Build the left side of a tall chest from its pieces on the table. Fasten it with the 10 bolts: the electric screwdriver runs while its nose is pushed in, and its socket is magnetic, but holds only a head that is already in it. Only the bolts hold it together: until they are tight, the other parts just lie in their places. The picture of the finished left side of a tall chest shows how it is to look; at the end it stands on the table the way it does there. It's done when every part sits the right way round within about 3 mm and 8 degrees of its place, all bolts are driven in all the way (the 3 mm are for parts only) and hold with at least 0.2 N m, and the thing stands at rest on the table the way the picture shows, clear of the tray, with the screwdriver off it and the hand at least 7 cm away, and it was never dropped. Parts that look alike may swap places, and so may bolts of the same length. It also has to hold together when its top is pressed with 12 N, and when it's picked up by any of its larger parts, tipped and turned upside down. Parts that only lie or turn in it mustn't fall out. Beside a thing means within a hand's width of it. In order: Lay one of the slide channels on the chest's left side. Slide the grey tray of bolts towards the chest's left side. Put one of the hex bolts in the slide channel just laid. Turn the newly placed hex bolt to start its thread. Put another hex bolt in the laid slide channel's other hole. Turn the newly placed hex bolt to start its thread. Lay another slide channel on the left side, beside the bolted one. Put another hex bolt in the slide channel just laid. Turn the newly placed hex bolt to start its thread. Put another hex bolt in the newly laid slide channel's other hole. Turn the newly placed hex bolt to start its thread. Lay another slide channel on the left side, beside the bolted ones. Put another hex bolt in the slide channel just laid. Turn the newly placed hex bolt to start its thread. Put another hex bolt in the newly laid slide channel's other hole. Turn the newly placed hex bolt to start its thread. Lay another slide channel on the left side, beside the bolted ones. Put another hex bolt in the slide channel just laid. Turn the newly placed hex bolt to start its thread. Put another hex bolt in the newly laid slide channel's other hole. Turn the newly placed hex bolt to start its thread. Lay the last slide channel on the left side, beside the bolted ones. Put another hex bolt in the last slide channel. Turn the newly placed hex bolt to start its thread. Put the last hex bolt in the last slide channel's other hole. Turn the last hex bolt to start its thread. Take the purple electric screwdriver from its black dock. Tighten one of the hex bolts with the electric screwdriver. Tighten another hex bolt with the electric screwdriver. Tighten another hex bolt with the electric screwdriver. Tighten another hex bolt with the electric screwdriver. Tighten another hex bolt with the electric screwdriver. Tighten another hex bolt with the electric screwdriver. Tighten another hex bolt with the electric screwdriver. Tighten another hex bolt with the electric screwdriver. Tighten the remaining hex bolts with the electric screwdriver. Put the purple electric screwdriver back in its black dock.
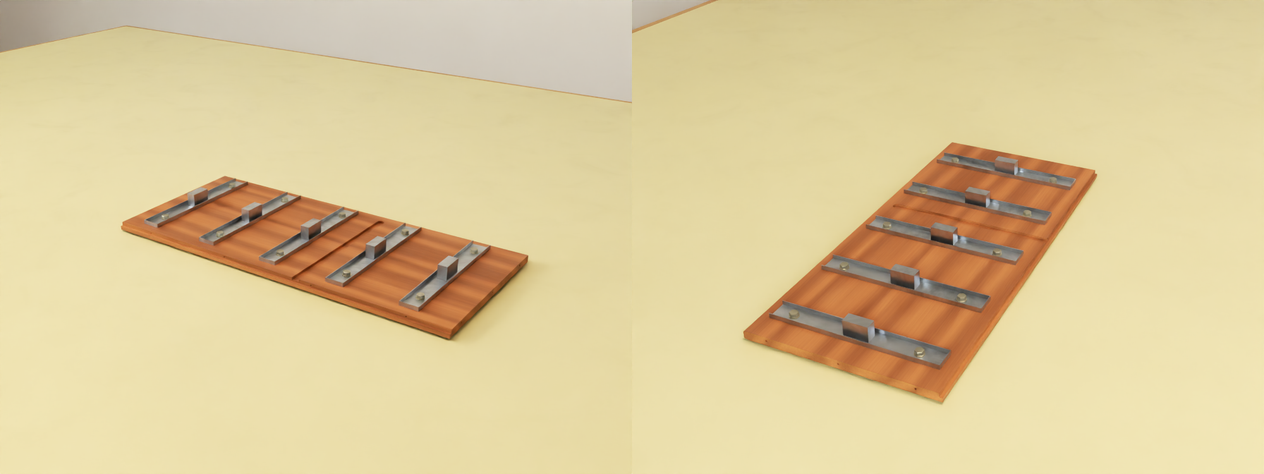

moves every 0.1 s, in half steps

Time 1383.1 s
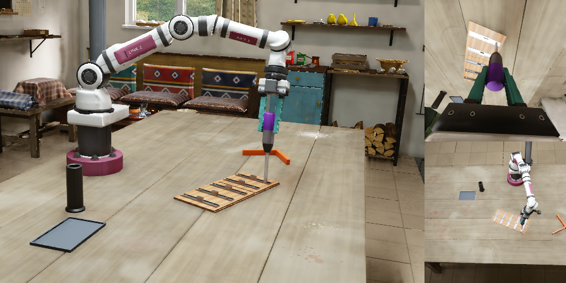C514 R541578596491596475592499461033

hold
hold
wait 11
R500504500
R500500500
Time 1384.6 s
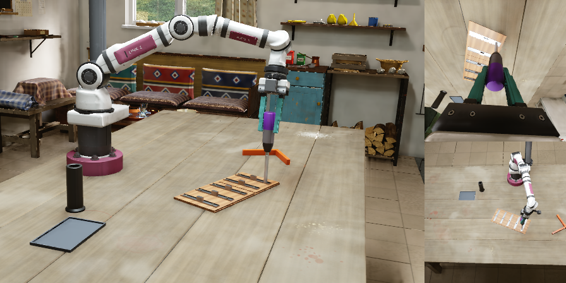C514 R541578596491596475592499461033

R494500501500500496500
R488504504498500492500
R480504510494500488500
R474502511492500484500
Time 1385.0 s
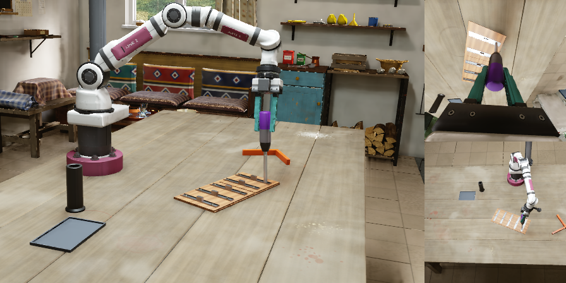C514 R538578597500596472592489461033

R470502511493500481500
R471502508494500483500
R469502514492500484500
R469504514492502484500
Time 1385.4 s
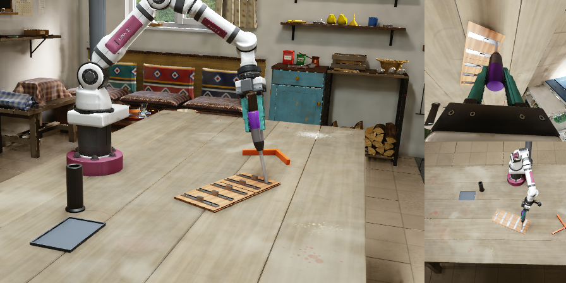C514 R531579599516592465588471463033

R468502512495502485500
R471504513493502486500
R475506508494500488500
R479508508495500491500
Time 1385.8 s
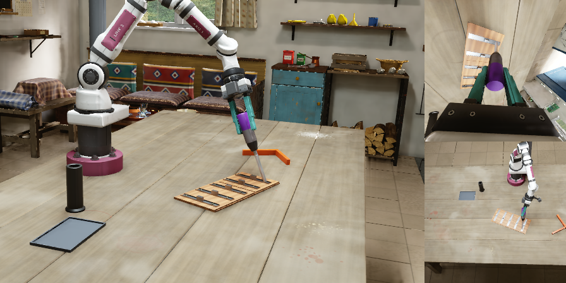C514 R526580601527588462584459465033

R487504505497502495500
hold
hold
hold
hold
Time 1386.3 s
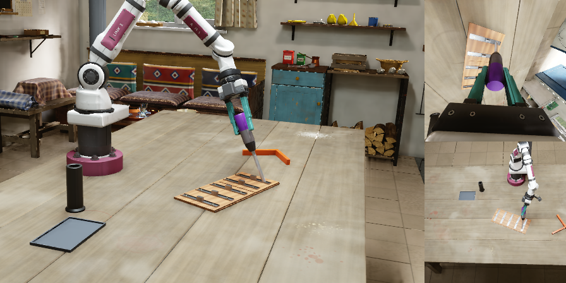C514 R525581602529588461583457465033

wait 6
R500496500
R498490501500502500500
R494478505505514502500
R489468510515530504500
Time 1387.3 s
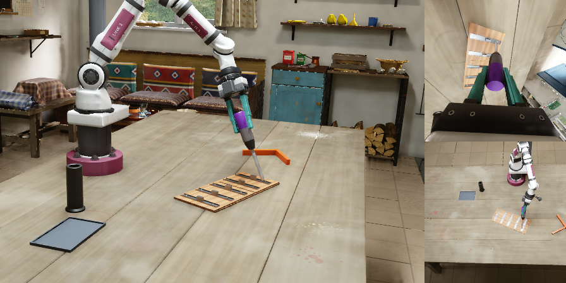C514 R524579602526588461582458460033

R489472514523548506500
R491480513530562510500
R496488513529568512500
R498488514527568513500
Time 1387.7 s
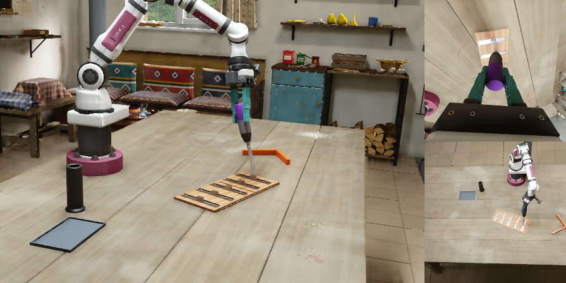C514 R522574606504596473558476422033

R498490514522570513500
R498494514519570515500
R498498514516564514500
R497500513512558514500
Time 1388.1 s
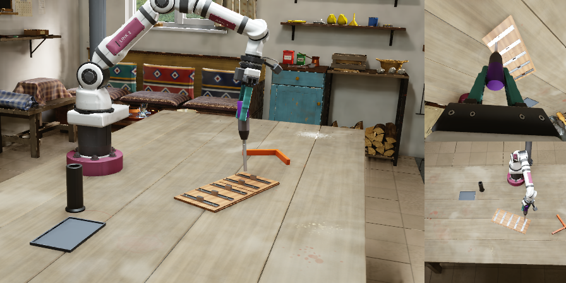C514 R521573609484598492513494401033

R498508510508548512500
R499514507505534509500
R500508504503518505500
hold
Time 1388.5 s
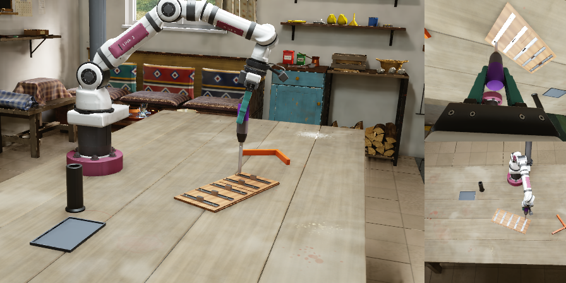C514 R521575611475597502486499401033

hold
hold
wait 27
R502500504
R505502509
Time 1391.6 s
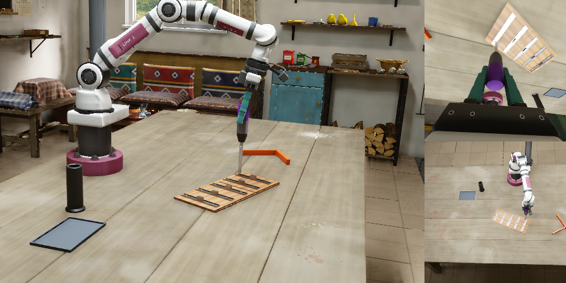C514 R521575611476597502486499401033

R505508509
R502514504
R500516500
R502512499
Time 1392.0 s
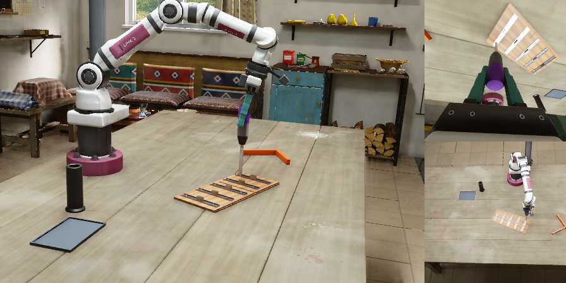C514 R522577612476597502486499401033

R502512499
R500508500
hold
R500508500
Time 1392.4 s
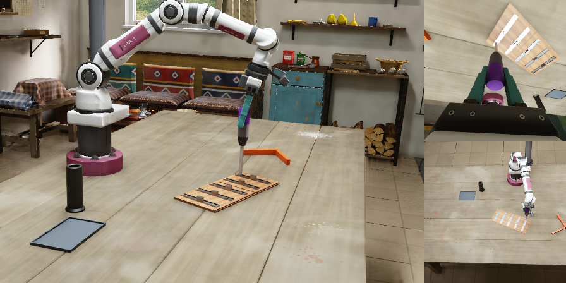C514 R522578612475597502486499401033

hold
R500508500
hold
R500510500
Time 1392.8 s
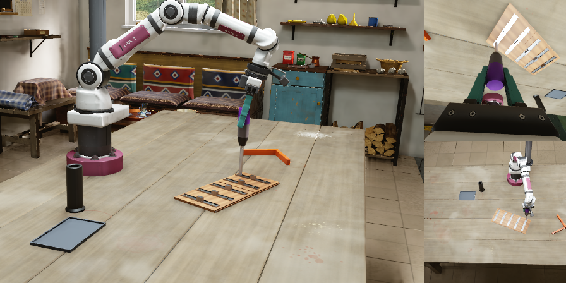C514 R522578612475597502486499401033

hold
hold
hold
hold
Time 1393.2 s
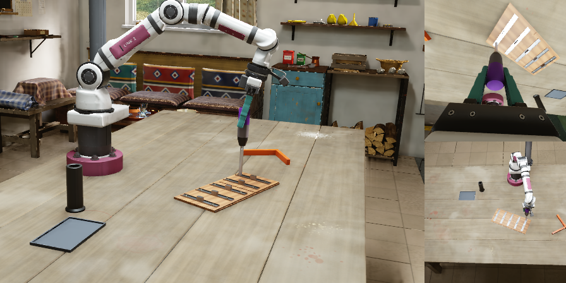C514 R522578612475597502486499401033

hold
hold
hold
hold
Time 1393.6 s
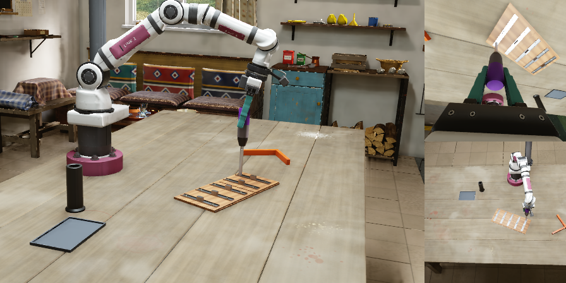C514 R522578612475597502486499401033

hold
hold
R500508500
R500510500
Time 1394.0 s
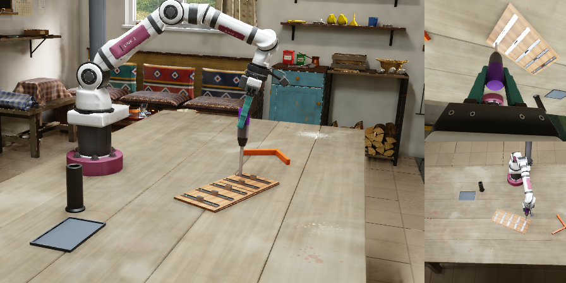C514 R522578612475597502486499401033

hold
hold
R500508500
R500510500
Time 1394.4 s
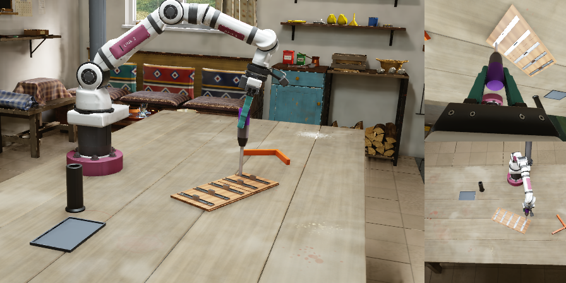C514 R522578612476597502488499401033

R500508500
R498508501500504500500
hold
hold
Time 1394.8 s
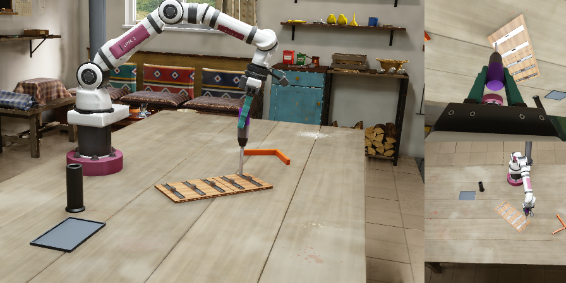C514 R522578612476597502487499401034

hold
hold
hold
R500510500
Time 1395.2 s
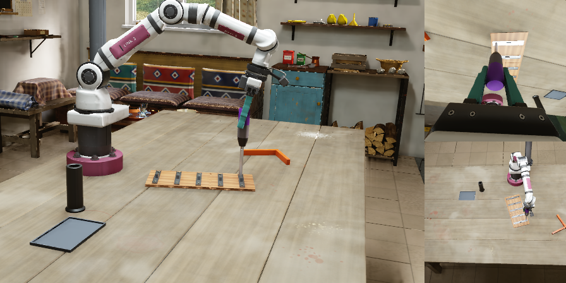C514 R522578612476597501487498401034

hold
hold
hold
hold
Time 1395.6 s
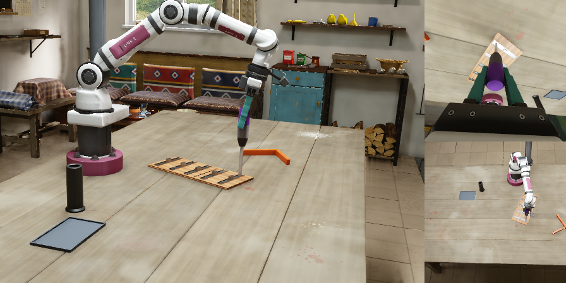C514 R522578612476597501487498401034

hold
hold
hold
hold
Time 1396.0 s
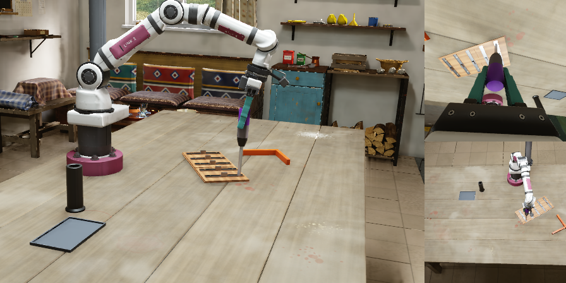C514 R522579612476597502487498401033

hold
hold
hold
hold
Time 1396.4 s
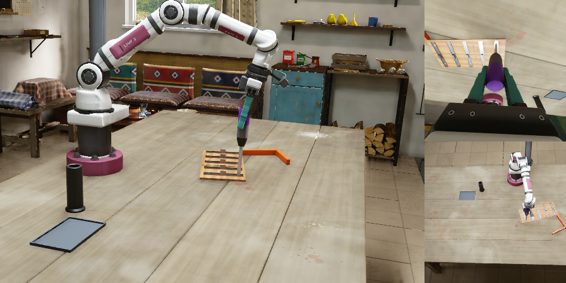C514 R522579612475597502487499401033

hold
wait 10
R500506500
R500502500
R500498500
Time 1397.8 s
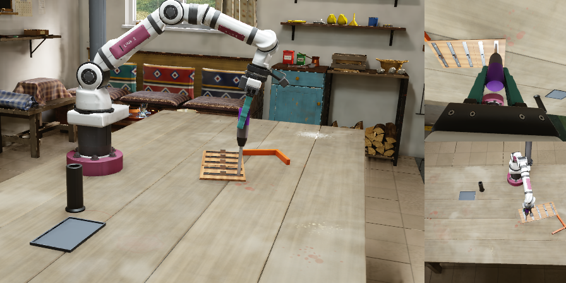C514 R522578612475597502486499401033

R500498496504500498500
R497502486510500497500
R498504479514500497500
R499502476517500498500
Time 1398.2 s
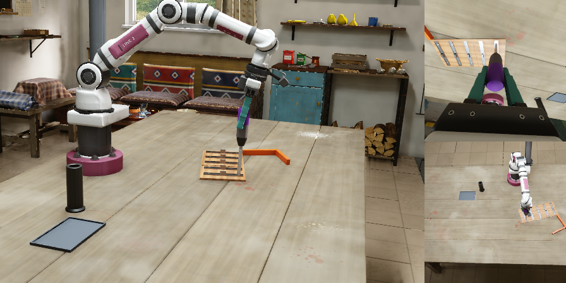C514 R522578610476597509486506401033

R497502472519500497500
R495504469521500496500
R494506465522500495500
R494504467521500496500
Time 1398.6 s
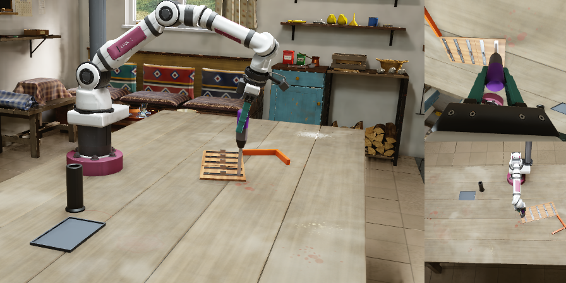C514 R521578603479594526486523404033

R495504469519500497500
R495502473516500496500
R496504475516500496500
R497506477516500496500
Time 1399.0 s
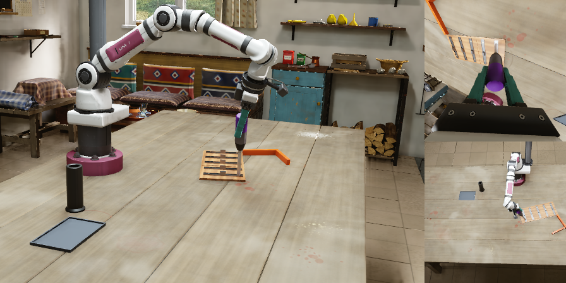C514 R520580597481590539487537408033

R499506485511500499500
hold
hold
hold
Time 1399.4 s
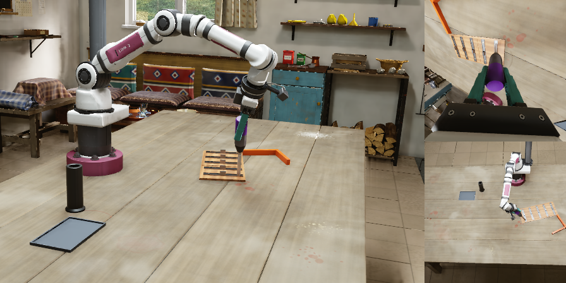C514 R520580595482588543487541410033

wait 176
R500496500
R502492499
R502490499
R500488500
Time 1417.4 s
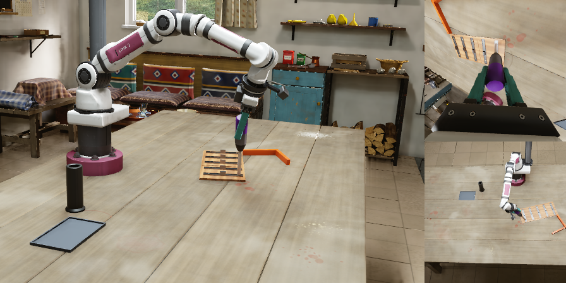C514 R520579595482588543487541410033

R500486500
R500484500
R498482501
R498484501
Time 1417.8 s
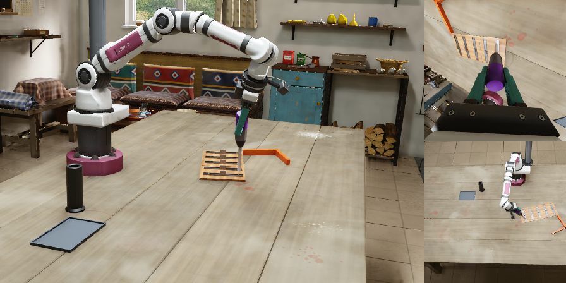C514 R519576595482589543487541410033

R500488500
hold
hold
hold
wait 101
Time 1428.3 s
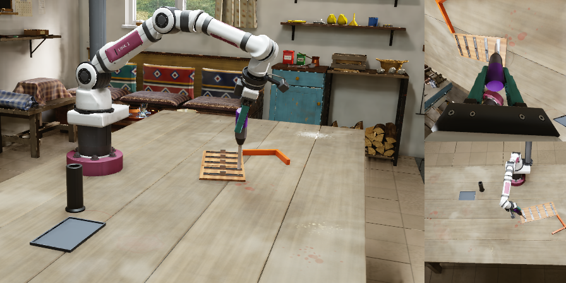C514 R519575595482589543487541410033

R495492498499498498500
R478478487498494496500
R461464472498490496500
R443458462496484493500
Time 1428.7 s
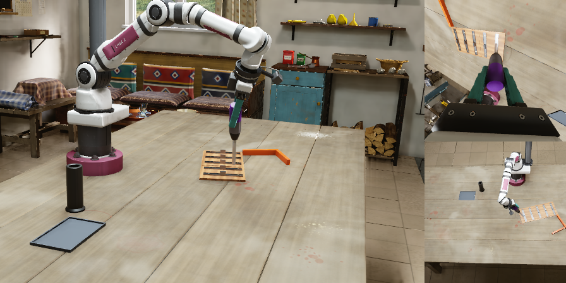C514 R513570591482590540494540408033

R434456457494476492500
R427458458491472491500
R428464456491468491500
R426468455490464489500
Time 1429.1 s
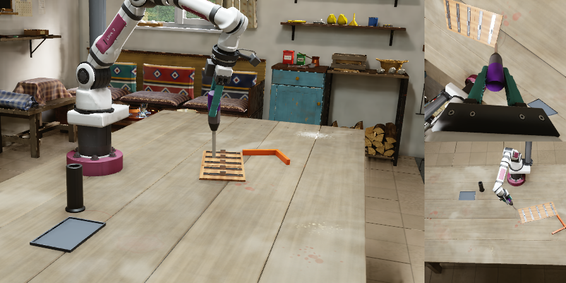C514 R498562582483594530517533407033

R426470457488462490500
R424472456488460490500
R421474455488456490500
R419476456488454490500
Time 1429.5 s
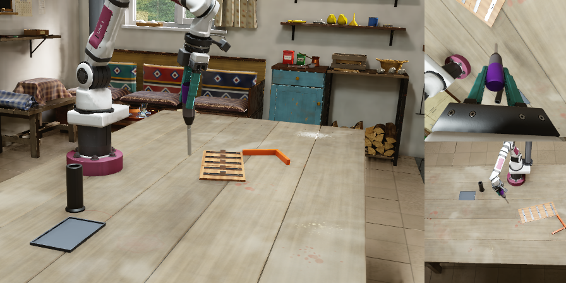C514 R481556572485598516548521415033

R420476457487454491500
R418476454487454491500
R421476455486452494500
R422476457487452496500
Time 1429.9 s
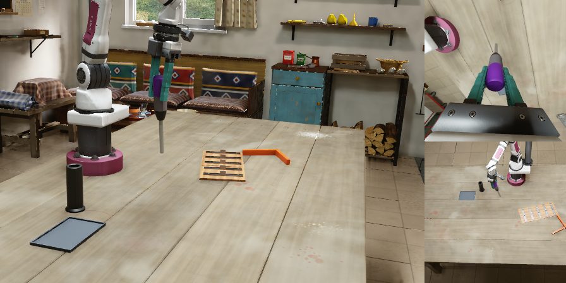C514 R463552562489599501575509435033

R417478457487454496500
R419480456487454497500
R422482457488456499500
R421486455488460499500
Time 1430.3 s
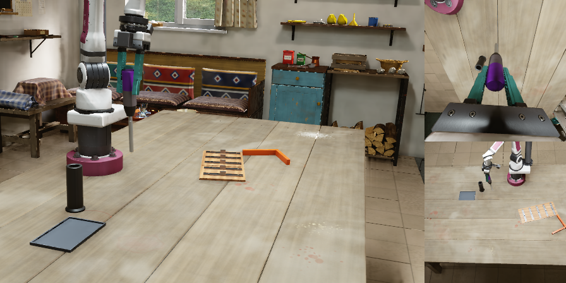C514 R446548553494599489593501463033

R420488453488464499500
R419488451489466501500
R422490452490470503500
R429494453493478504500
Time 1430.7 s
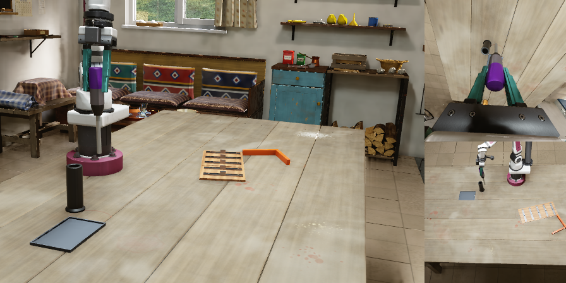C514 R429546542499598481599498486033

R436498458495486503500
R451504464497492504500
R465506475
R482504487
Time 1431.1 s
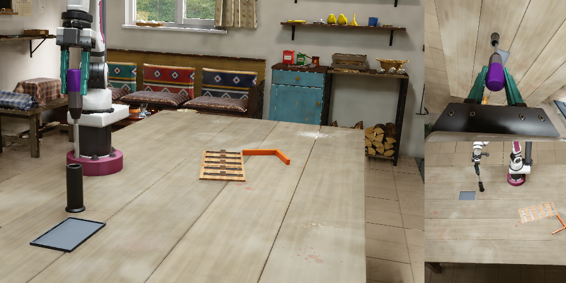C514 R419547536499598480600499491033

hold
hold
hold
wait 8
R498502501
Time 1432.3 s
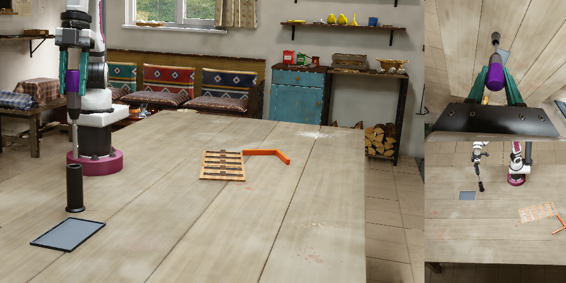C514 R419547535498598479600500491033

R495514503
R493524504
R497532504
R499538503
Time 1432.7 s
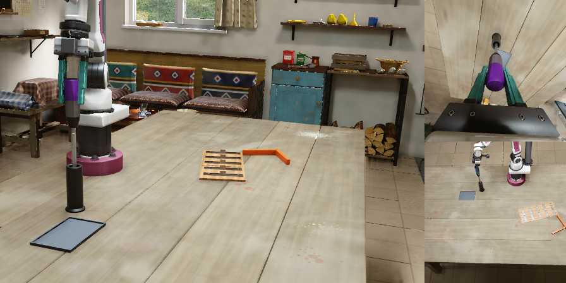C514 R418554536498598479600500491033

R498548501
R497554499
R497554499
R498550501
